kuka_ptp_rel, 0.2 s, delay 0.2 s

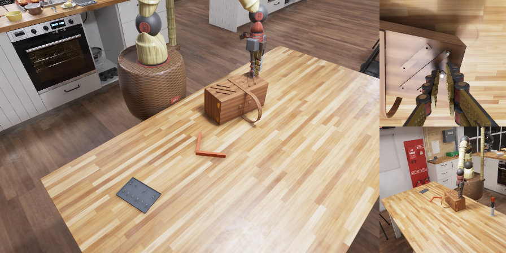R joints -36 9 34 96 -5 36 38, 482 306 945, 9 0 -100, -4 100 0, 12. Torso joints 225. Base. Camera 1090 -684 1587, -55 49 -67, 68 73 -2

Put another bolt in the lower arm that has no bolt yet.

PTP_REL {A1 3.49, A2 -2.22, A3 0.09, A4 2.22, A5 0.80, A6 -0.25, A7 -7.90}
GRIP(17.1)
